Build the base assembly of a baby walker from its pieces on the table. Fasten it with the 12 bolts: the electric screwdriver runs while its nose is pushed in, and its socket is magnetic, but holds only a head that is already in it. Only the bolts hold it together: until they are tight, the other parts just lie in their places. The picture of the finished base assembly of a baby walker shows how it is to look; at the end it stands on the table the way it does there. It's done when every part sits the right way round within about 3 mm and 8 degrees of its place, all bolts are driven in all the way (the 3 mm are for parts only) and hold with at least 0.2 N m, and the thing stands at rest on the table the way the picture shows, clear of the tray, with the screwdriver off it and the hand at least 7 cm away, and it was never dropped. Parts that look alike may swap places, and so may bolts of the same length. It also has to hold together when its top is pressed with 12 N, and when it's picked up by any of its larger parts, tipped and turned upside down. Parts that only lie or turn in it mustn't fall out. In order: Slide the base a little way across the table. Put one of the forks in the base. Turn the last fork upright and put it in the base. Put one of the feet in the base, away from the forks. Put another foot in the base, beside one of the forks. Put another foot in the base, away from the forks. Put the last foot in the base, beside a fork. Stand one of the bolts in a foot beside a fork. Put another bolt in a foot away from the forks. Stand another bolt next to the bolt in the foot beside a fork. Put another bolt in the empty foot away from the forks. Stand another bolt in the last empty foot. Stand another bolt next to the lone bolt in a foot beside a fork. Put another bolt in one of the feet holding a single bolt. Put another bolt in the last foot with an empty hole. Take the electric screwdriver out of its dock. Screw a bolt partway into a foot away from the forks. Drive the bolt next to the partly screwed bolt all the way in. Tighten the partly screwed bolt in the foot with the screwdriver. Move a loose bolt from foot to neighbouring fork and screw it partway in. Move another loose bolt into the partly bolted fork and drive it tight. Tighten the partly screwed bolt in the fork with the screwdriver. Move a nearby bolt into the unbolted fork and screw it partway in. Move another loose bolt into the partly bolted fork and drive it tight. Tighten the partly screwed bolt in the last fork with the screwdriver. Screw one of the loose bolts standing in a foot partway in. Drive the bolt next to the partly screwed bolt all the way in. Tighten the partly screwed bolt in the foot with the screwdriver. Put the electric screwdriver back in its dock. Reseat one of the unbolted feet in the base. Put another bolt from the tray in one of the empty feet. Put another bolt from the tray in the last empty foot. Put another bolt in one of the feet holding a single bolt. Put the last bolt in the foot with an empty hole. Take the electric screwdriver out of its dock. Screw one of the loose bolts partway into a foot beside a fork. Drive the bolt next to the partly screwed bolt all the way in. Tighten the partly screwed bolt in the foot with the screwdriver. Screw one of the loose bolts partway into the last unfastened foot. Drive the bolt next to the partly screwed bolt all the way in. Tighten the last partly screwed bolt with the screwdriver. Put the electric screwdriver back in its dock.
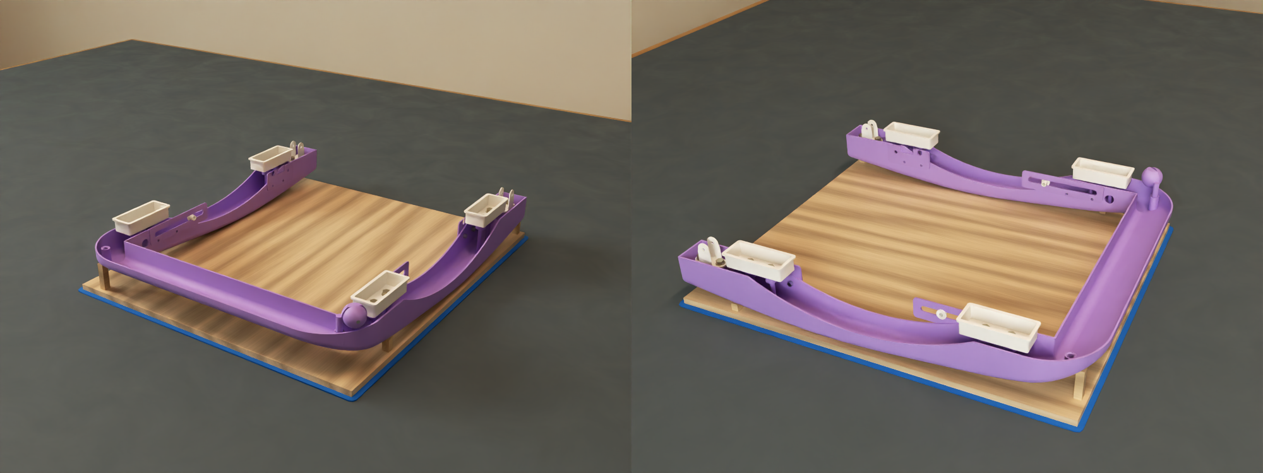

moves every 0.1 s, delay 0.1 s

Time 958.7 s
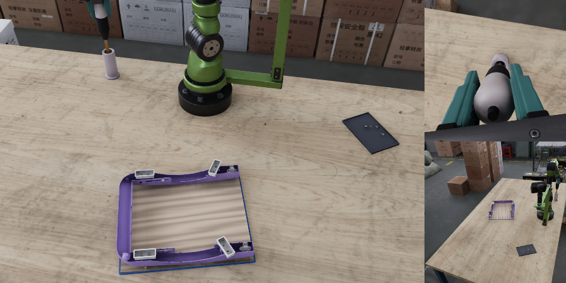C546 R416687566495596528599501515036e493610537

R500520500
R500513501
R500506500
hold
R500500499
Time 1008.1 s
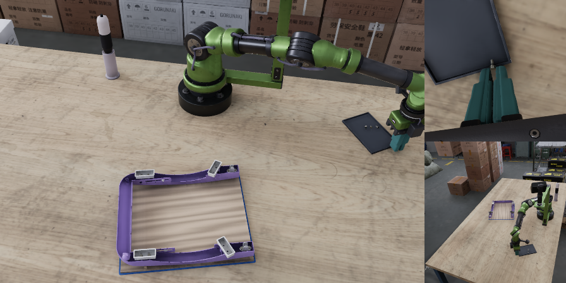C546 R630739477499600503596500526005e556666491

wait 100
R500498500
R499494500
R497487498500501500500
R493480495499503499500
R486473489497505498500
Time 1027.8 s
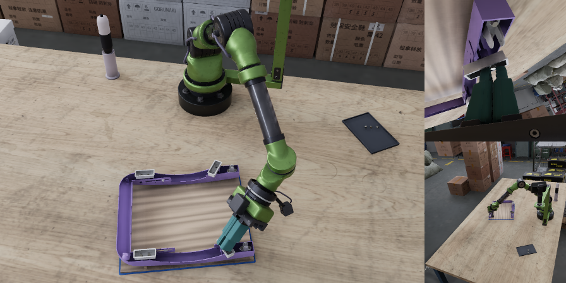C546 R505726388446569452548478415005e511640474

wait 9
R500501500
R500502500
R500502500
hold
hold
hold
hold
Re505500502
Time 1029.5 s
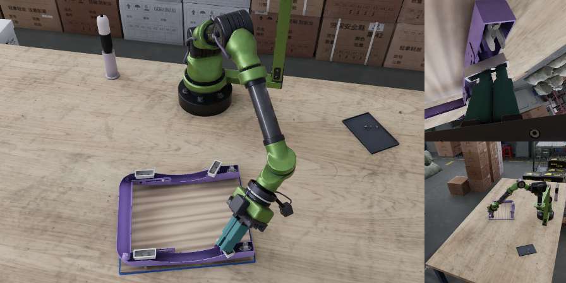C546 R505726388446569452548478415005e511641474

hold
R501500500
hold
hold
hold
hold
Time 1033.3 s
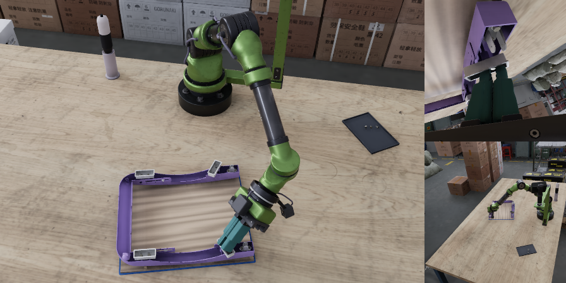C546 R506726388443566452549480415006e515642474

hold
hold
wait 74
R500498500
R500495501500500500505
R503487503500499499500
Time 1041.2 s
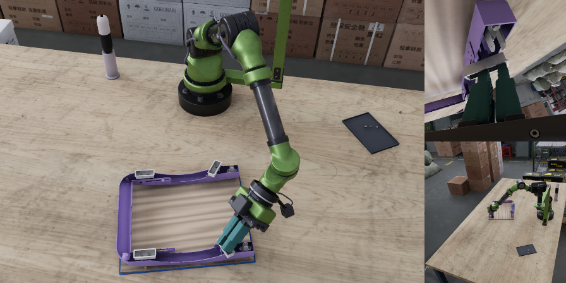C546 R506726388443566452549480415009e515642474

R508479507501498499500
R516478514502495498500
R524482522502492496500
R530489528503490495497
R534496531504489495500
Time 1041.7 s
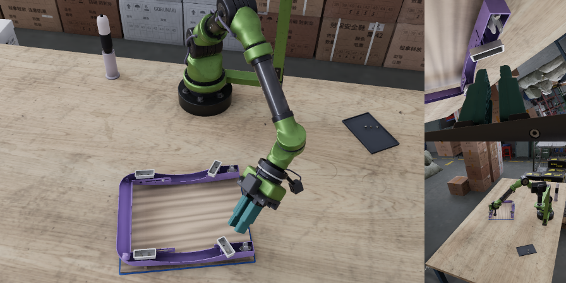C546 R514716396451570448555479419014e513633481

R536500533504488495500
R537500534505487494500
R536500534505487494500
R536500533505488495500
R536500534506488496500
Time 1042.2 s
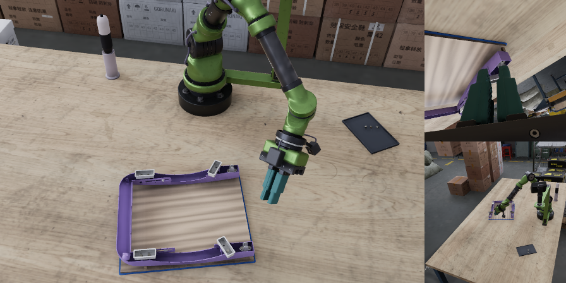C546 R534716414471578445571479433011e512623493

R536499534506487496500
R536500534506487496500
R536500534507487496500
R537500534507487497500
R536500534507488497500
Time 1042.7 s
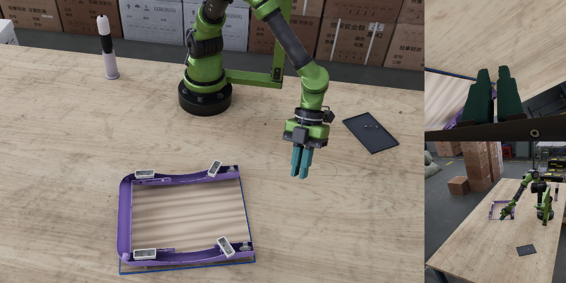C546 R554715432490586450584480449011e511619500

R536500534507488497500
R536500534507487498500
R537501533507487498500
R537501533507487498500
R536500533507487499500
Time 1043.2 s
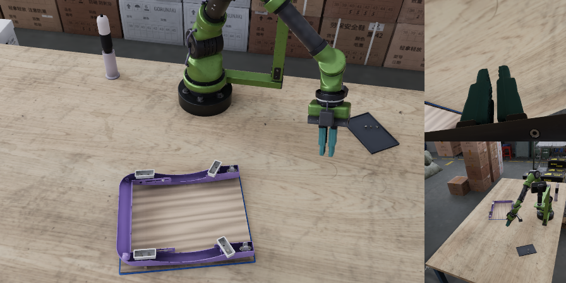C546 R574716451505592460593481468011e513619502

R536500533507487499500
R537501534507487500500
R537501534507486500500e513510489
R537501534507486500500
R537502533507487500500
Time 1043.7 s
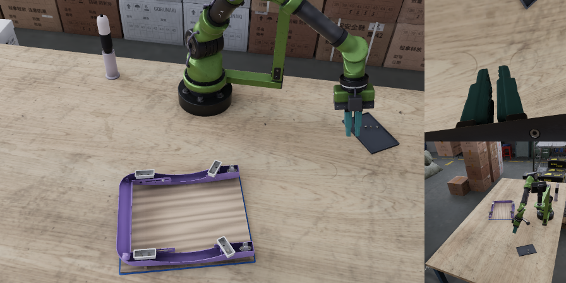C546 R594716469514596475598484490011e519622499

R537508534507487501500
R536515534507487501500
R536521533507487501500
R535526532507487502500
R530528528506489502500
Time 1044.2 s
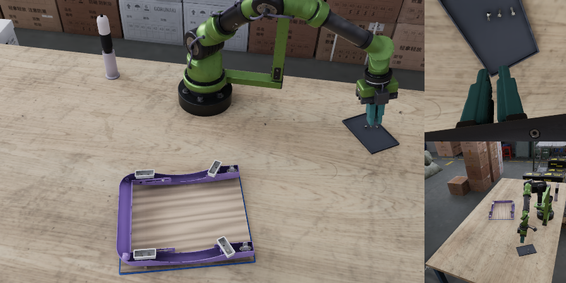C546 R614723487515598492598486512011e533632494

R524529523504491501500e526530494
R516525515503494501500e517526491
R508519508502497500500
R503511502
R501506500
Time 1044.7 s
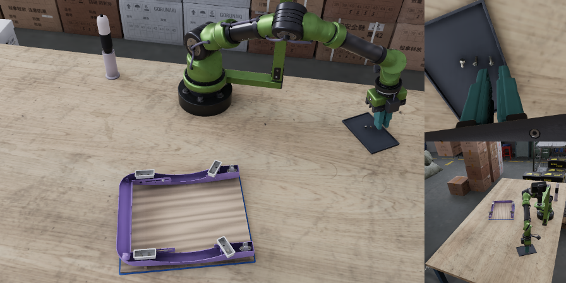C546 R623736496513599500596487524011e545646491

hold
hold
hold
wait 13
R500502500499498500500
R500504500499496500500
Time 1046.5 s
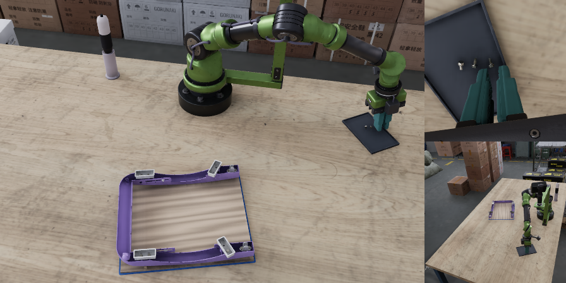C546 R623737496514599500596487524011e545647491

R500506500499496499500
R500507499500497499500
R500505499
R500502500500500500497
hold
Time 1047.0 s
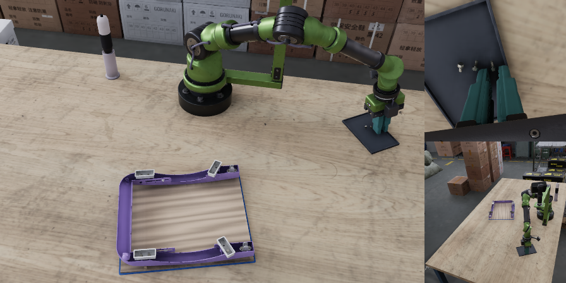C546 R623740496515599500595486529011e546648490

hold
hold
R500500500500500500497
hold
hold
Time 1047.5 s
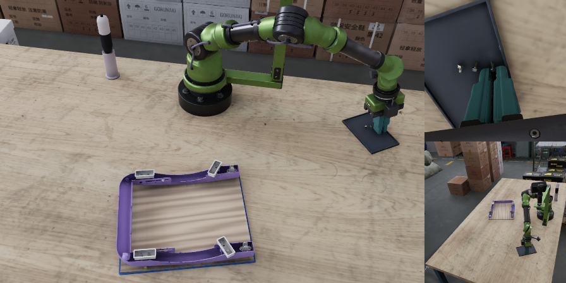C546 R623740496514599500595486529006e546648490

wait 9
R500498500
R500495500
R499492499500501500500
R497490499500504501500
R496491499500507501500
R494495499499511501500e496496499
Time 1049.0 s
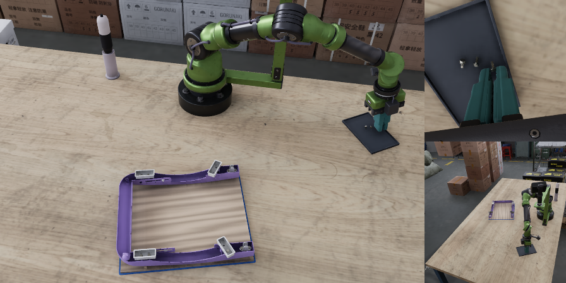C546 R623737496514599499596487526006e545646491

R492498498499515501500
R492500498500517502500
R492500498500518502500
R491500498500518502500e498496502
R491499498500518502500
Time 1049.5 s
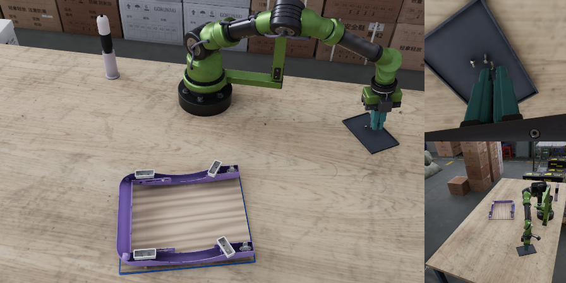C546 R619735495510599495599490499006e543644492

R491500498500518502500e497499498
R490500498500518502500
R490500497500518502500e497499498
R491500498500518502500
R491501498501518501500
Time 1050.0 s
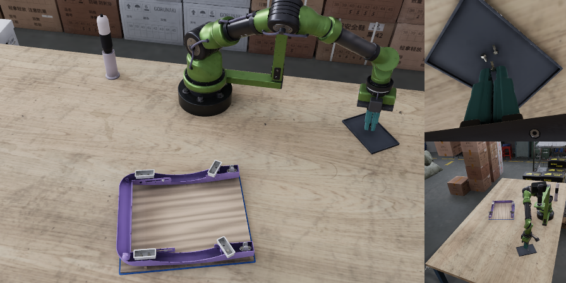C546 R614735494505600492594493466006e542643492

R491500498501518501500
R491499497501518502500
R491500497501518502500
R491500497501518502500
R491500498501518501500
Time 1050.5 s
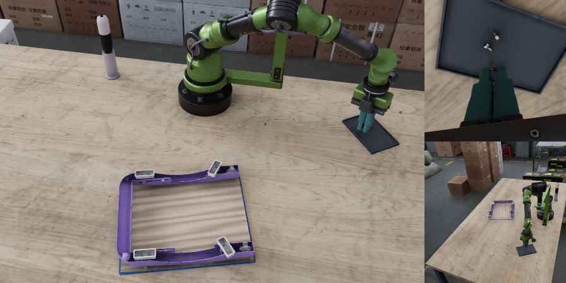C546 R609735492499600493577496436006e541641492

R491500498501518501500
R490500497501518501500e496498497
R491500497501517501500
R492501498501515501500
R494502499501512501500
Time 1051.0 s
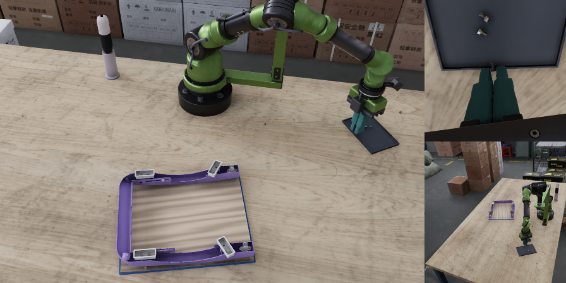C546 R604735491495600496551499414006e539639492

R496504499501509501500
R498505499
R499505500500502500500
hold
hold
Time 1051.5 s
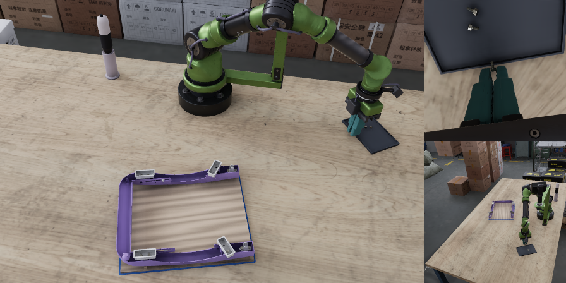C546 R602737491494600498538501408006e539639491

hold
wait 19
R500502499500500499500
R500503499501500498500
R500503499501500498500
R500503500
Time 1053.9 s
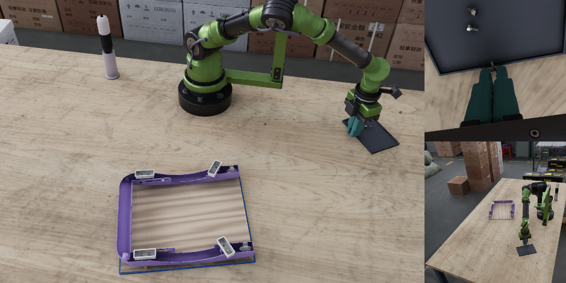C546 R602738490496600499538501407006e538639491

hold
hold
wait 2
Re502495507
R500500500500500500505
hold
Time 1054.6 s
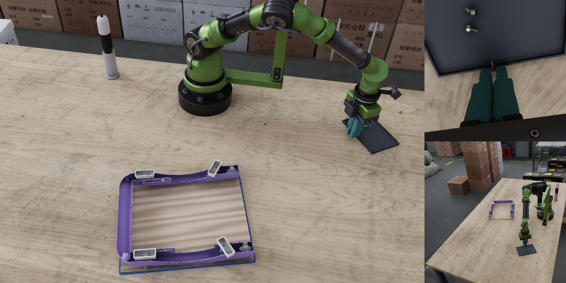C546 R602739490496600499538500407006e539639492

hold
hold
hold
hold
R500500500500500499500
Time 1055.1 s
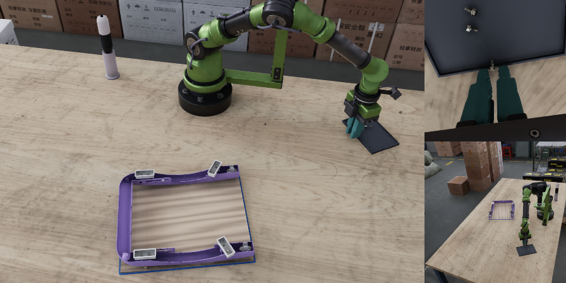C546 R602739490496600499538500407011e539639492

R500500500501500497500
R500500500502499494500
R500501500504499490500
R500502499505500488500
R500501500504500491500
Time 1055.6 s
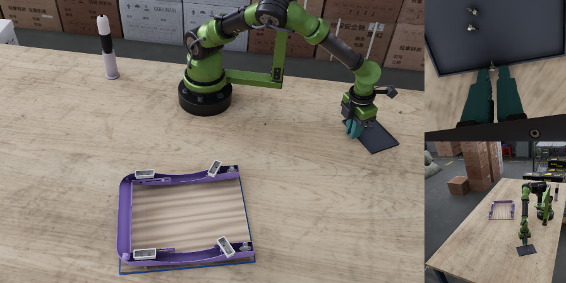C546 R602739490508600503539500408011e535637490

R501500500502500495500
hold
hold
hold
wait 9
R499500501500502500500
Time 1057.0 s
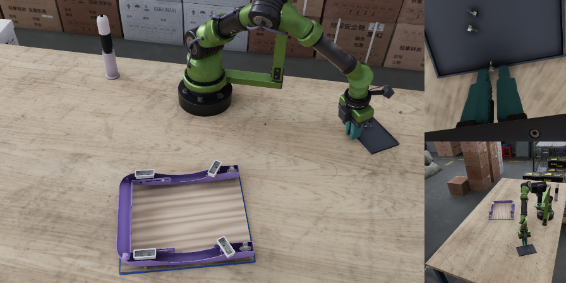C546 R602739490514599506539500408011e531636488

R499500501500504500500
R499500501500508501500
R499500501500510502500
R499500502500508502500
R499500501500504501500
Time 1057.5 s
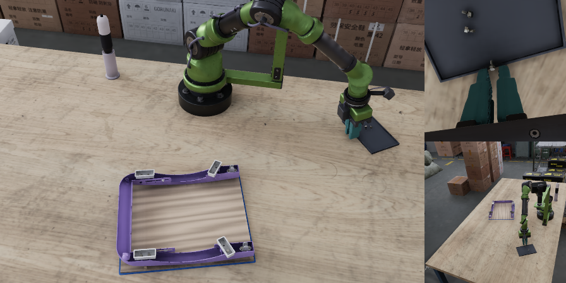C546 R601739491513599504527500404011e532635490

hold
hold
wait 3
R500500500500499499500
R501500500500498498500
R501500500500498498500
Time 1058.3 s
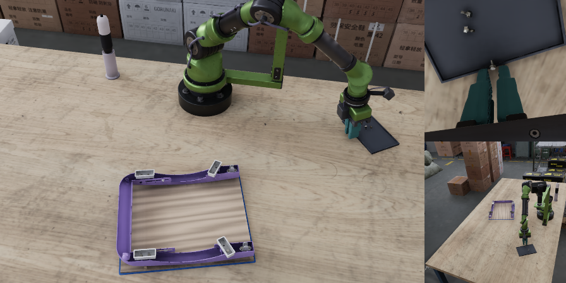C546 R601739491513599504526500403011e532635490

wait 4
R500500500500500500497
hold
hold
R500500500500500500507
R500500500500500500507
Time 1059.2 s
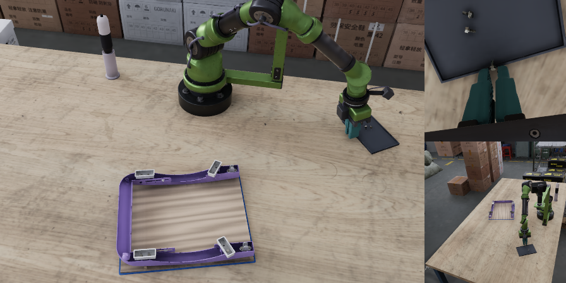C546 R601739491515599504528500404006e531635490

R500500500500500500507
hold
R500500500500500500507
R500500500500500500507
hold
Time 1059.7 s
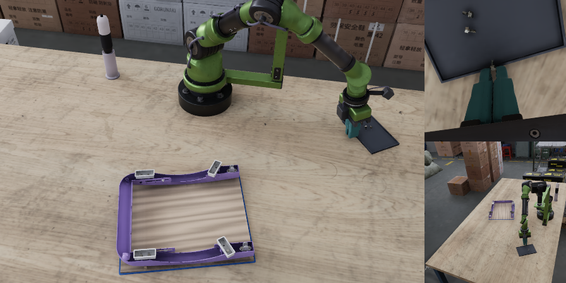C546 R601739491515599504528500404005e531635490

hold
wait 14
R500498500
R499495499
R497487498500500501500
R492479496500501503500
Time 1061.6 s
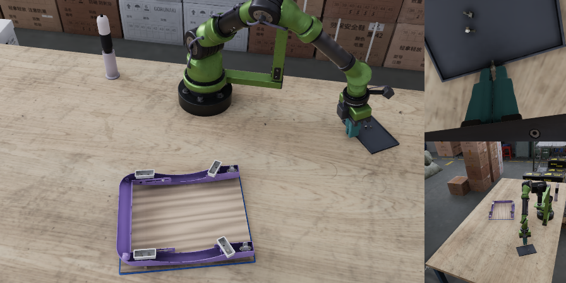C546 R601738491515599504527500404005e531634490

R484472490500502505500
R476467484500504507500
R468466481501505509500
R462467480501506510500
R459474478502507511500
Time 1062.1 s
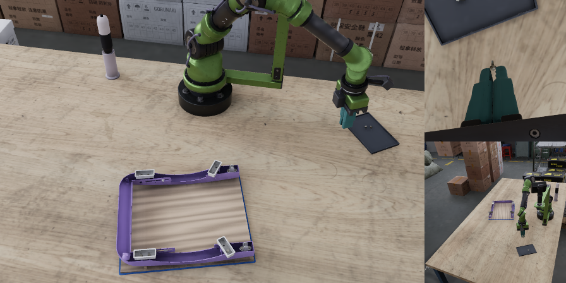C546 R591723485505600504522503403005e522626494

R457482477502507512500e483492502
R456490478502507512500
R456496479502507512500
R456499480502507512500
R456500481503507512500
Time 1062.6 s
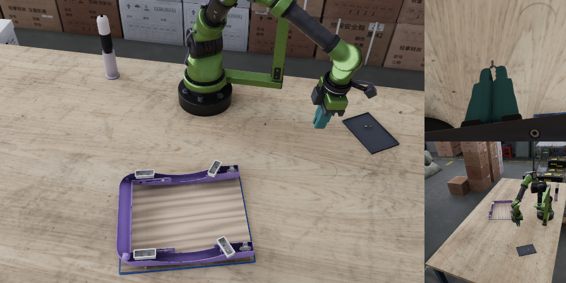C546 R568714473486599508508509401005e513622496

R456500481503508511500
R455501482503508511500
R454501484503508511500
R454500484503508511500
R455500485504508511500e491504490
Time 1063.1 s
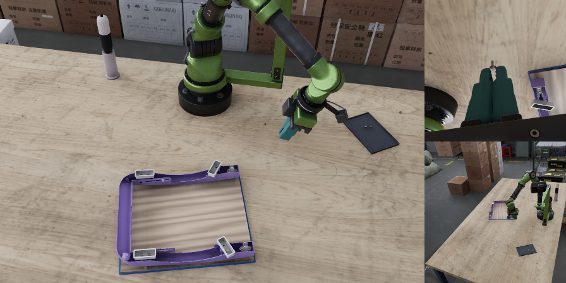C546 R543714463468593517491515402005e509621495

R455501486504508511500
R455501487504508511500
R455500488504508511500
R455501489505508510500
R456504489505508509500
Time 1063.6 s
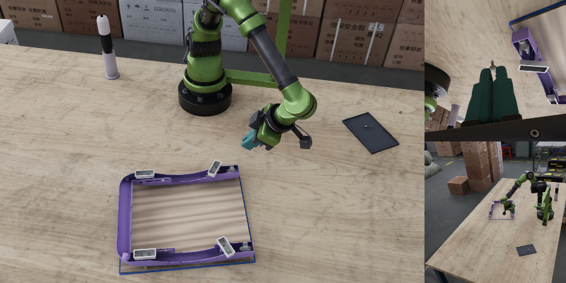C546 R519714456454583530473519406005e505624490

R462510491504507508500
R470515494503505507500
R481517496502503505500
R490515497501502502500
R496511498
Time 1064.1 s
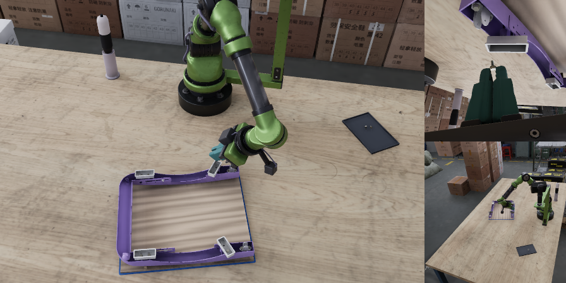C546 R500720452447574542459521411005e502629482

R499506499
hold
hold
hold
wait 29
R500501500499500501500
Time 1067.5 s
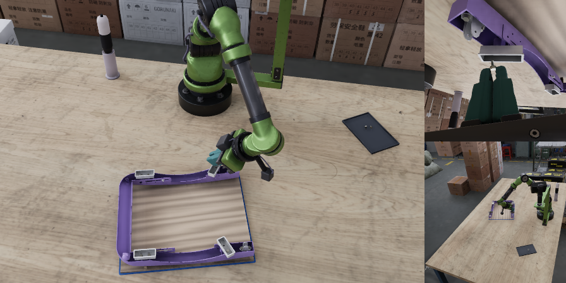C546 R499723452447574542458521412005e502631480

R500504500498501501500
R501506499497501501500
R501506499
R500505500499500501500
hold
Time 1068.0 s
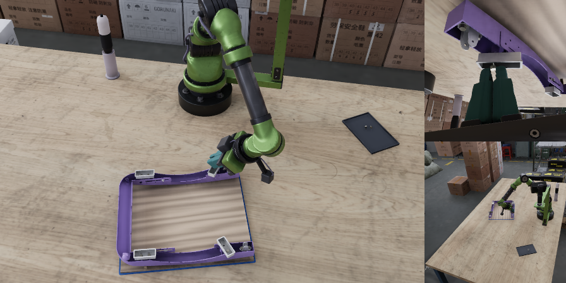C546 R500725452446574541457518411005e503631480

hold
hold
hold
Re504499502
hold
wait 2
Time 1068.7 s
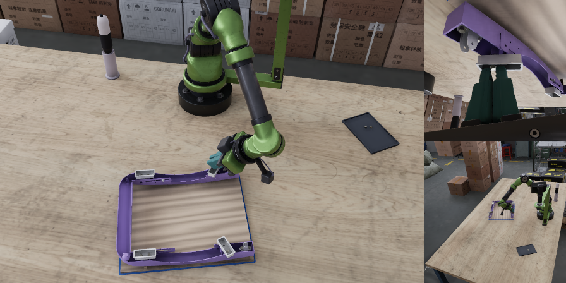C546 R500726452446574540457517411005e504632480

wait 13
R500500500501499499500
R500500499503499497500
R500500499503499497500
hold
hold
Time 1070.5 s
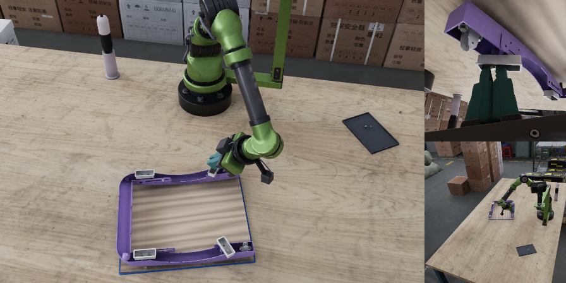C546 R500726451448574542459521411005e503632480

hold
hold
hold
Re506499502
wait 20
R500501500
hold
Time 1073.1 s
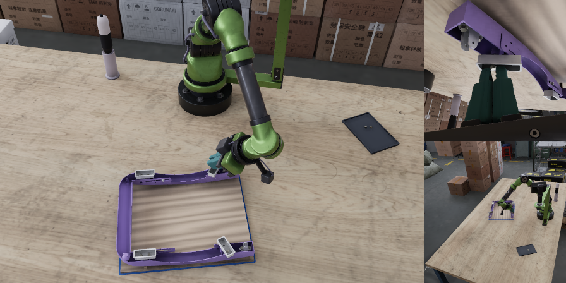C546 R500726451448574542459521411005e505632480

R500502500
R500502500
R500502500
hold
R500501500
